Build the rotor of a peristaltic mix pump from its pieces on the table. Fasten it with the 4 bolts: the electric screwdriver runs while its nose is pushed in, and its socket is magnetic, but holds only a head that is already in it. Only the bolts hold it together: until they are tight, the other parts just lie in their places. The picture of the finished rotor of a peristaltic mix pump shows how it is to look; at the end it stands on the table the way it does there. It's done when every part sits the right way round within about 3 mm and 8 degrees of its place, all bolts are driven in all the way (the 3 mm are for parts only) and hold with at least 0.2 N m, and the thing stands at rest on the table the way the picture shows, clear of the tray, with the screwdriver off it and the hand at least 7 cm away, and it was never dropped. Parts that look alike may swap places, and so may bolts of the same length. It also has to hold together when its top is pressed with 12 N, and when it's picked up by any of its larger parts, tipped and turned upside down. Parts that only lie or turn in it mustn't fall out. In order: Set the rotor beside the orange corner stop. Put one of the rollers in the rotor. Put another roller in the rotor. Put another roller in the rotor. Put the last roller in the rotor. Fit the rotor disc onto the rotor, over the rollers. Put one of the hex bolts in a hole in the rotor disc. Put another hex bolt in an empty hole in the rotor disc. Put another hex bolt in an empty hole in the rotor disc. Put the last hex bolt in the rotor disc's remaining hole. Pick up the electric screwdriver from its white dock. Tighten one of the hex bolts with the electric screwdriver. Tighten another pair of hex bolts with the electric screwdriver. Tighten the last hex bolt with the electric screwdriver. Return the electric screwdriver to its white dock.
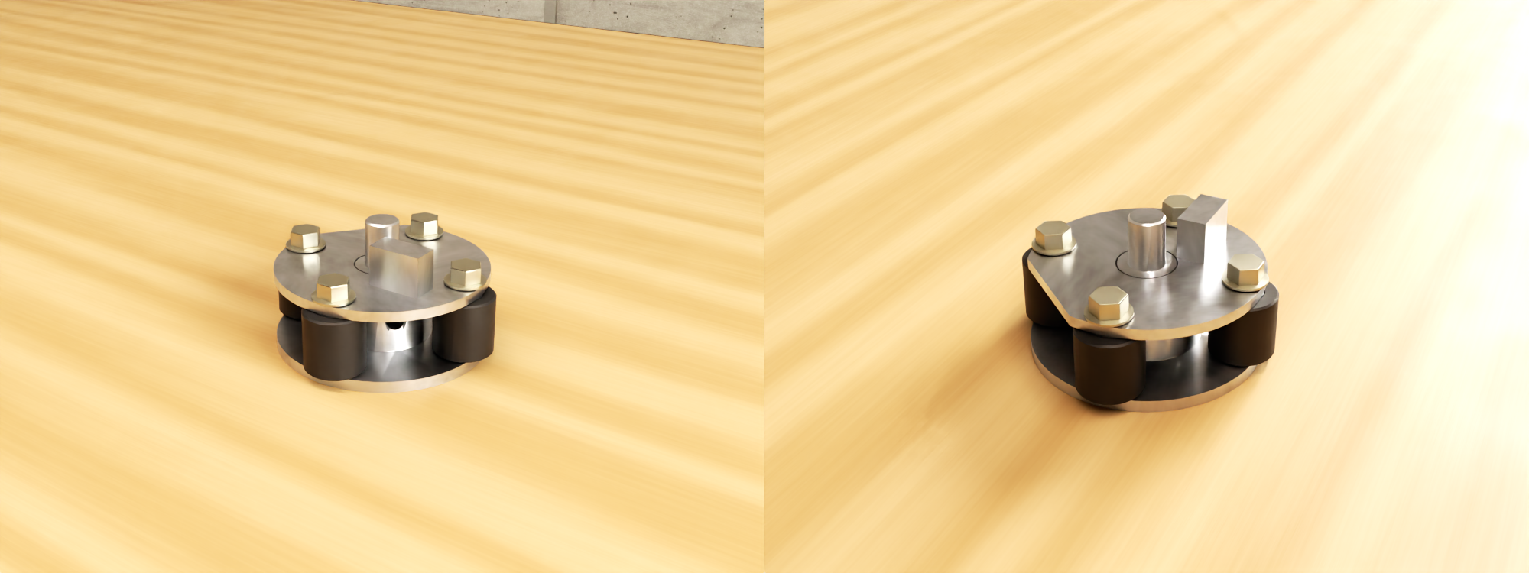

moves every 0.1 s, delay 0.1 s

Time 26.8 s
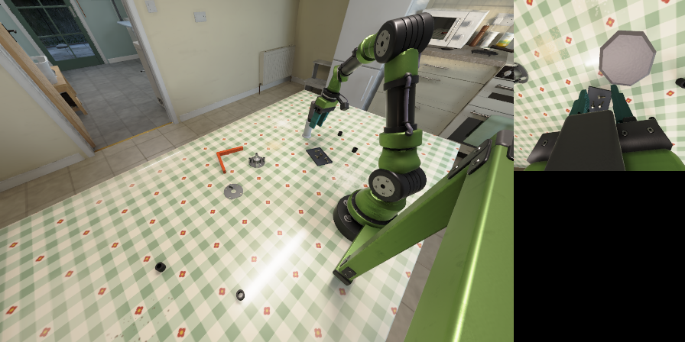C546 R570608428483599498583515555042e572516360

R542509519498516495500e501514520
R543511518498517495500
R542513517499517495500
R542514517500517494500
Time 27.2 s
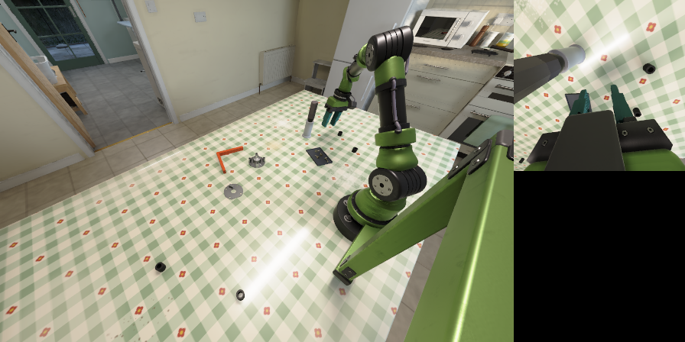C546 R588613436491600499594509532042e574523369

R542513519500516494500
R538512518500515495500
R533511515500513496500
R524511511500510497500
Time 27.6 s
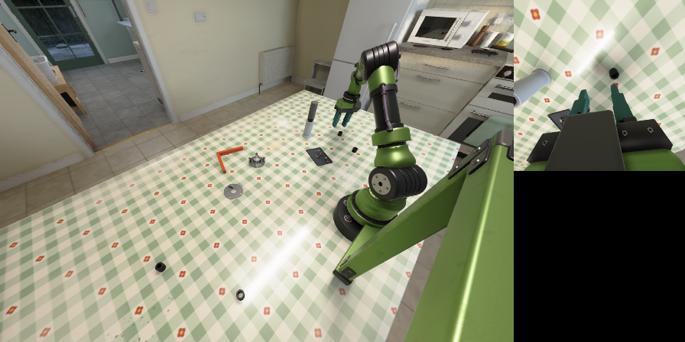C546 R605618444498600499600502510042e577531378

R514512508500506498500
R507512505501503499500
R503511502
R501507501
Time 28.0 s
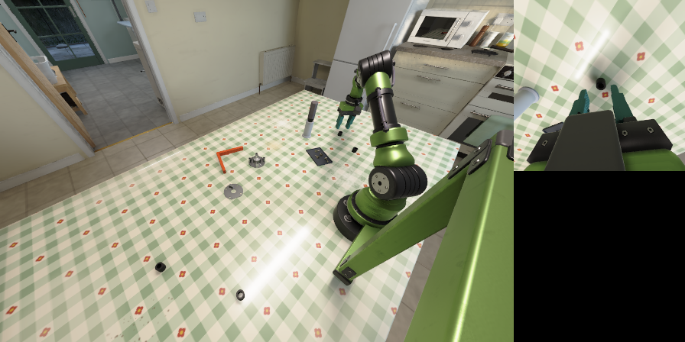C546 R609623446500600500600500503042e579535381

R500503500
hold
hold
hold
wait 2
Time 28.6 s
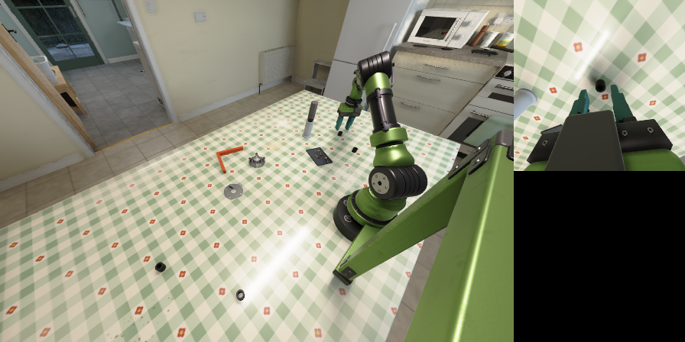C546 R609624446500600500600500504042e579536381

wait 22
R500501500
R501506499
R503512499
R503517499
R502518500
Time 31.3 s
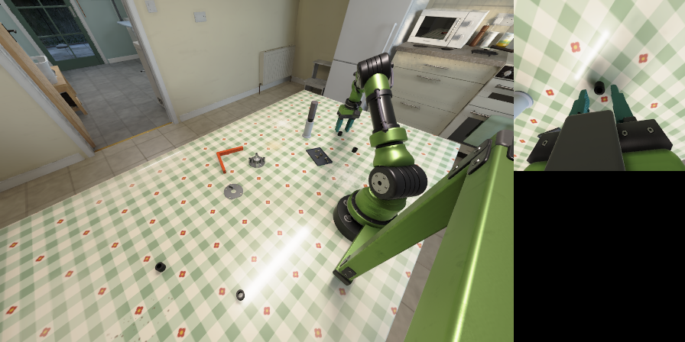C546 R610629446500600500600500504042e579537383

R500513501
R500507501
hold
hold
